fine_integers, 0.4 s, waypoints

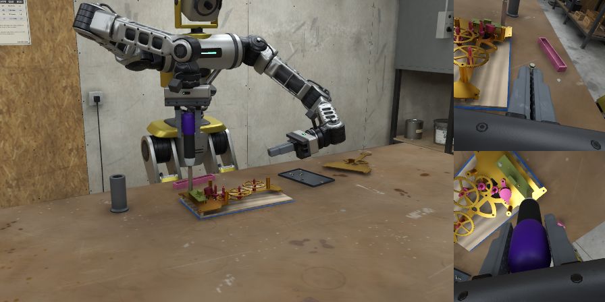R 482 -231 189, -1 1 -100, -50 -86 -1, 35. L 456 46 96, -17 -96 -21, -98 17 0, 2. Base. Camera 1568 -701 450, -85 46 -25, 47 88 -1
48242,-23144,18900,-30263,8147,132,3459,45605,4585,9617,12206,-14509,9838,199,0,0,0

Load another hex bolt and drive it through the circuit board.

48200,-23162,18373,-30389,8021,212,2463,45688,4586,9541,12212,-14507,9829,350,-2,-10,-3
